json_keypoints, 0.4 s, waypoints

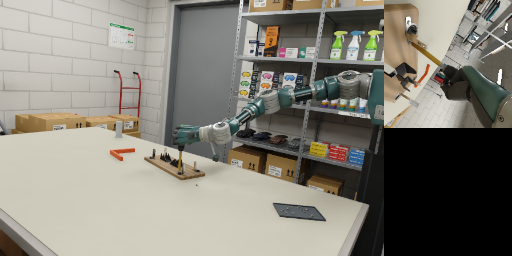R 511 -735 144, -33 -92 -19, 94 -32 -8, 0, tips 35 64 103, 20 38 67, 5 36 67, -9 33 63, -22 32 60. Base. Camera 1483 64 420, -79 -58 -18, -60 79 9
{"arm": {"points": [551.1, -624.2, 167.3, 501.7, -731.7, 145.0, 520.5, -738.2, 143.5], "thumb": [35.0, 64.0, 102.6], "index": [20.1, 37.9, 67.4], "middle": [5.5, 36.5, 67.4], "ring": [-9.5, 33.1, 62.8], "little": [-22.1, 31.8, 60.1]}, "base": [0.0, 0.0, 0.000]}

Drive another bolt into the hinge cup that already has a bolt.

{"arm": {"points": [555.4, -619.5, 166.0, 504.6, -727.1, 147.4, 523.4, -733.8, 145.6], "thumb": [34.4, 65.4, 101.7], "index": [20.9, 46.8, 56.7], "middle": [5.1, 44.3, 60.5], "ring": [-11.2, 43.0, 53.6], "little": [-21.8, 39.6, 49.7]}}
